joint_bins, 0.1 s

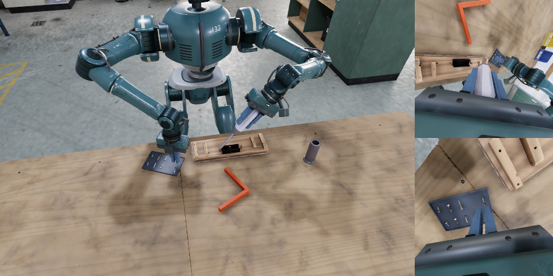R joints 103 32 -126 101 -83 60 -91, 450 -158 39, 0 0 -100, 43 90 0, 7. L joints 75 43 -63 98 -76 78 52, 481 93 215, 0 -60 -80, 0 -80 60, 29. Torso joints 334. Base. Camera 1138 -128 819, -70 10 -70, 16 99 -2

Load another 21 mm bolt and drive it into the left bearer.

128 128 128 128 128 128 128 20 128 128 128 128 128 128 128 1 128 128 128 128
